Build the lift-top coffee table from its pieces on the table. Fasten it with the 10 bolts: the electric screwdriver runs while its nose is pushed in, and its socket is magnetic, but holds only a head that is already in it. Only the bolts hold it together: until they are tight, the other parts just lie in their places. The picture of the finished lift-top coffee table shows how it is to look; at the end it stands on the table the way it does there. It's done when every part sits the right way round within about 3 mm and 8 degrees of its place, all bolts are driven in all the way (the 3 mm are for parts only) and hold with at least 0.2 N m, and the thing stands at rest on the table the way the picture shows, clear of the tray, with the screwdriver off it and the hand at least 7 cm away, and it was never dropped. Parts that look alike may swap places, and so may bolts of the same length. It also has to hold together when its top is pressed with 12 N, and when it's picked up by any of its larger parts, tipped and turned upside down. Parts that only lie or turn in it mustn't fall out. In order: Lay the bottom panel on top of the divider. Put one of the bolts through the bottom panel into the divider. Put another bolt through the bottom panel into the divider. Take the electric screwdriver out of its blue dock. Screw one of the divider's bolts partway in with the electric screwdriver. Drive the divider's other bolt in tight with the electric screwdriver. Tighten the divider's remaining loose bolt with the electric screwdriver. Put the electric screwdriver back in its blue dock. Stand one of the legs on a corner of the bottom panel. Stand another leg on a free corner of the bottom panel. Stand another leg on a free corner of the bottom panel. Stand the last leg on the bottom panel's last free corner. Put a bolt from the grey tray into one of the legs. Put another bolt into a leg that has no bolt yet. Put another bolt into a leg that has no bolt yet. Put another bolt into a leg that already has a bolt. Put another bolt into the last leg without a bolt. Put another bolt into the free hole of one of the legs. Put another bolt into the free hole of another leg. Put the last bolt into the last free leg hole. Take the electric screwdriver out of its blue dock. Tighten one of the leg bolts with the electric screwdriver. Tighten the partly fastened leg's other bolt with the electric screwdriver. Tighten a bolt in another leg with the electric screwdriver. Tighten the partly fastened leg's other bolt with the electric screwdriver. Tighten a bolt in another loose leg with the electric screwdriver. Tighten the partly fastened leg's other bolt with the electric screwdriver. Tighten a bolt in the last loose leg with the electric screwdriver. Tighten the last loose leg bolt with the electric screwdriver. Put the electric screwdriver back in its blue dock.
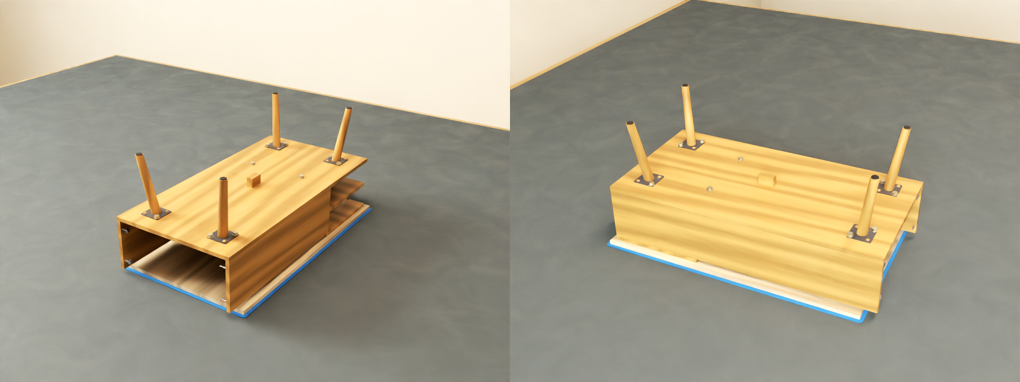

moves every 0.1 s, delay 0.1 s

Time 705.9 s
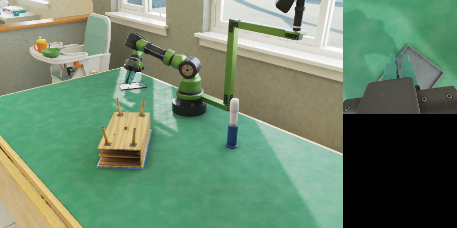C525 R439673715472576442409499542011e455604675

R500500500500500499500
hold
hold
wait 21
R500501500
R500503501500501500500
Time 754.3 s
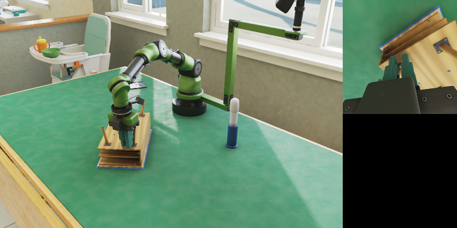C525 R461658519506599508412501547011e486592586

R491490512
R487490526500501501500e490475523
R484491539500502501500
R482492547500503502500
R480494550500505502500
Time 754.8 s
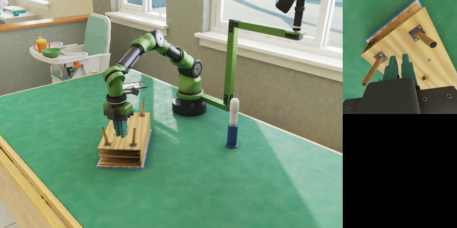C525 R454653534504600508413500549011e482579599

R479495549500506503500
R477497549500507503500
R477498550500508503500
R478499551500508503500
R479499550499508504500
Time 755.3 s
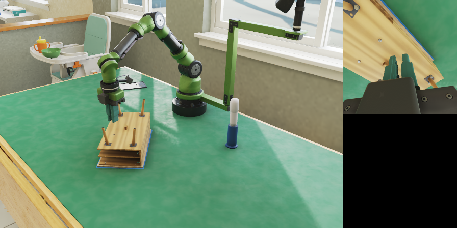C525 R442652561499600507421495561011e483566617

R479500549499508504500
R480500549499508504500
R481500550499508503500
R481499550499508503500
R480499551499508504500e505492522
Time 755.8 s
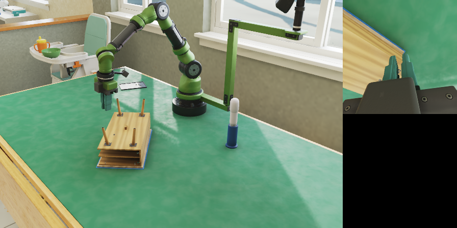C525 R431652588493600505431492572011e488559630

R480499551499508504500
R481499550499508503500
R482500550499508503500
R483500551499508504500
R486501552498508504500
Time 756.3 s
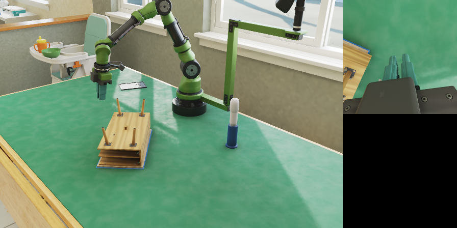C525 R421651615487599504443490582011e491556640

R489501553498508503500
R493501554498508503500
R496499555498508504500
R500498555498508504500
R503499554498508503500
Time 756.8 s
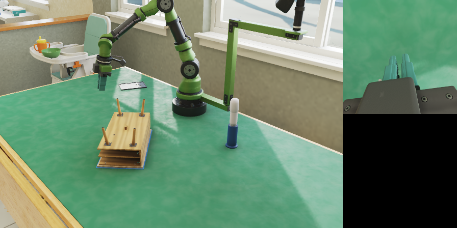C525 R418651644481598502457490590011e495554648

R507500553498507503500e509497508
R512501553498508503500
R516500551498508503500e510497502
R520498550498508503500e510497499
R522498547497507503500
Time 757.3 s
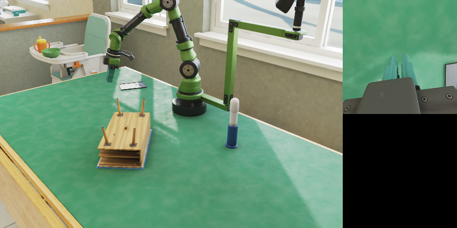C525 R425651672475597501471492595011e500552650

R524500547497507503500e506498504
R525503547497508503500
R524505545498508503500e497501504
R526508546498508503500e490503505
R527511545497507502500e484506508
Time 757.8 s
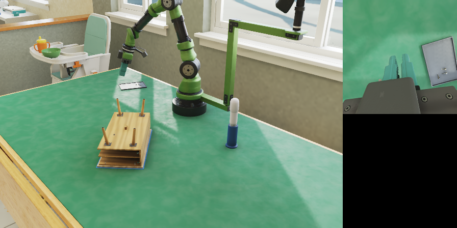C525 R438653697469595499485496599011e500553653

R528515546497506502500e479509513
R526521543498505502500e473513517
R524527538499504502500e468518519
R522530533499503501500e466522521
R518529528e468524520
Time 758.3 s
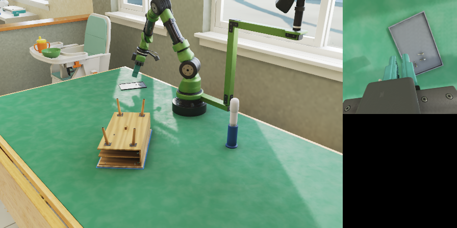C525 R451665719466594498495500600011e486561662

R512523520e475521515
R506516511e482515508
R502511504e488510503
R500508501
hold
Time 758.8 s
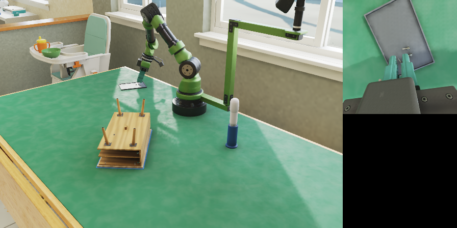C525 R455674725466594498495500600011e476568667

R500501499
hold
hold
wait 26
R500501500500501501500e496503499
R500503500
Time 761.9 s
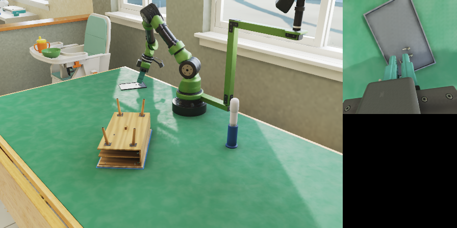C525 R455674725466594498495500600011e476569667

R501505500500501500500e492506499
R501506501500502500500
R500506501500502500500e491507498
R500506501
R500505500500501500500e491507498
